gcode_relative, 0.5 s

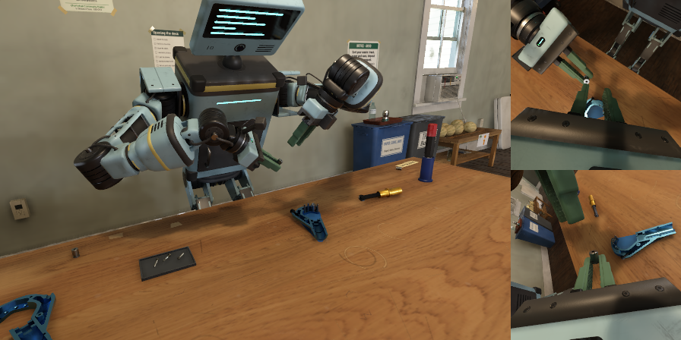R 459 -38 920, 0 81 -59, 86 -30 -41, 13. L 485 15 983, -50 -37 -79, -43 89 -14, 26. Base. Camera 1115 -438 1143, -85 44 -29, 47 88 -5

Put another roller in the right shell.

T1 G91 G1 X-1.4 Y23.1 Z19.6 A9.0 B-0.5 C0.0 S0.4
